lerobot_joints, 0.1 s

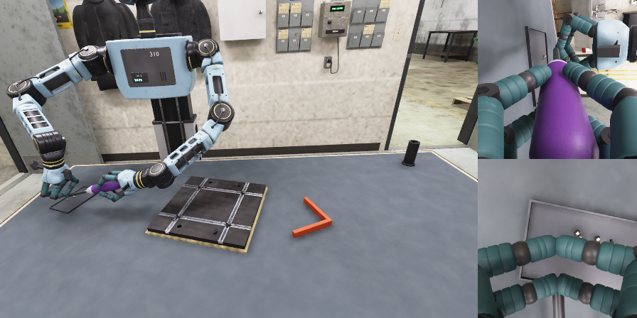R joints 57 56 -86 100 -119 80 57, 428 -298 39, -3 -19 -98, -99 13 1, 0, tips 19 -6 108, 19 5 108, -19 5 108, -19 -5 108. L joints 41 16 -73 62 139 -45 65, 445 -120 83, -6 -97 -22, -15 -21 97, 8, tips 21 12 130, 19 -13 130, -19 -7 128, -19 7 128. Torso joints 731. Base. Camera 1162 385 548, -89 -4 -46, -2 100 -5
{"right_j1.pos": 57.2, "right_j2.pos": 55.7, "right_j3.pos": -85.6, "right_j4.pos": 100.0, "right_j5.pos": -119.2, "right_j6.pos": 80.5, "right_j7.pos": 56.6, "right_grip.pos": 0, "right_thumb_x.pos": 18.6, "right_thumb_y.pos": -6.5, "right_thumb_z.pos": 108.3, "right_index_x.pos": 18.6, "right_index_y.pos": 5.2, "right_index_z.pos": 108.2, "right_middle_x.pos": -18.6, "right_middle_y.pos": 5.3, "right_middle_z.pos": 107.9, "right_ring_x.pos": -18.6, "right_ring_y.pos": -5.1, "right_ring_z.pos": 108.0, "left_j1.pos": 40.7, "left_j2.pos": 15.6, "left_j3.pos": -73.4, "left_j4.pos": 61.6, "left_j5.pos": 139.2, "left_j6.pos": -45.1, "left_j7.pos": 65.3, "left_grip.pos": 8, "left_thumb_x.pos": 20.9, "left_thumb_y.pos": 11.9, "left_thumb_z.pos": 129.8, "left_index_x.pos": 18.6, "left_index_y.pos": -12.8, "left_index_z.pos": 129.7, "left_middle_x.pos": -18.6, "left_middle_y.pos": -6.5, "left_middle_z.pos": 128.2, "left_ring_x.pos": -18.6, "left_ring_y.pos": 6.5, "left_ring_z.pos": 127.9, "t1.pos": 731.5, "forward.pos": 0.0, "left.pos": 0.0, "turn_left.pos": 0.0}

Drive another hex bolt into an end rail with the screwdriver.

{"right_j1.pos": 57.1, "right_j2.pos": 56.5, "right_j3.pos": -85.6, "right_j4.pos": 99.9, "right_j5.pos": -119.2, "right_j6.pos": 80.0, "right_j7.pos": 55.9, "right_grip.pos": 0, "right_thumb_x.pos": 18.6, "right_thumb_y.pos": -4.1, "right_thumb_z.pos": 106.7, "right_index_x.pos": 18.6, "right_index_y.pos": 1.7, "right_index_z.pos": 106.2, "right_middle_x.pos": -18.6, "right_middle_y.pos": 2.3, "right_middle_z.pos": 105.9, "right_ring_x.pos": -18.6, "right_ring_y.pos": -2.0, "right_ring_z.pos": 105.6, "left_j1.pos": 40.7, "left_j2.pos": 15.7, "left_j3.pos": -73.4, "left_j4.pos": 61.7, "left_j5.pos": 139.3, "left_j6.pos": -45.1, "left_j7.pos": 65.3, "left_grip.pos": 0, "left_thumb_x.pos": 18.1, "left_thumb_y.pos": -1.6, "left_thumb_z.pos": 123.8, "left_index_x.pos": 18.6, "left_index_y.pos": 7.5, "left_index_z.pos": 119.7, "left_middle_x.pos": -18.6, "left_middle_y.pos": 9.1, "left_middle_z.pos": 119.9, "left_ring_x.pos": -18.6, "left_ring_y.pos": -7.4, "left_ring_z.pos": 120.7, "t1.pos": 731.6, "forward.pos": 0.0, "left.pos": -0.1, "turn_left.pos": 0.0}
